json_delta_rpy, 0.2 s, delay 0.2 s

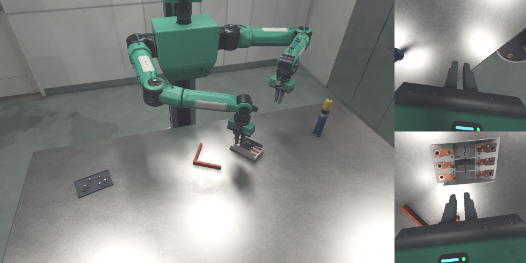R 620 123 91, 1 1 -100, 75 66 1, 15. L 435 400 153, 0 0 -100, -81 -58 1, 11. Base. Camera 1457 -287 943, -74 19 -65, 25 97 -1

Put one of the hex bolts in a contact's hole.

{"right": {"position": {"x": -2.8, "y": -45.9, "z": -0.5}, "rotation": {"roll": 0.3, "pitch": 0.1, "yaw": 3.7}}}
